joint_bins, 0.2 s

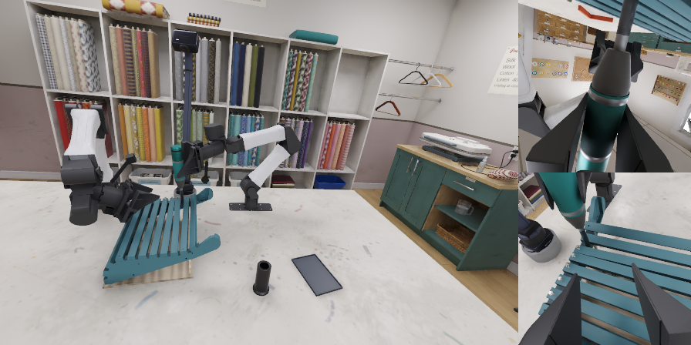R joints 17 16 104 83 33 60, 266 -67 171, -44 74 -50, 84 54 5, 62. L joints 79 -40 146 -4 114 5, 185 -1 209, 56 -80 -18, 82 58 -1, 37. Camera 990 135 556, -91 18 -37, 15 98 11

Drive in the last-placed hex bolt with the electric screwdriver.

128 128 128 128 128 128 211 128 128 128 128 128 128 93
